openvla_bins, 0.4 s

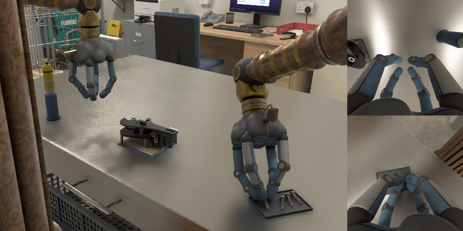R 201 167 814, 6 95 -31, -76 24 60, 8, tips 0 -10 179, 11 2 179, 1 17 178, -17 -1 178. L -254 -72 1190, -1 93 37, -100 2 -8, 29, tips 0 24 179, 24 0 179, 0 -24 179, -23 1 179. Base. Camera 488, 1 -93 -37

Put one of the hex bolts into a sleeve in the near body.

128 117 123 128 128 128 0 128 128 128 128 128 128 128 128 128 128 128 128 128 128 128 128 128 128 37 128 128 128 128 128 128 128 128 128 128 128 128 128 128 128
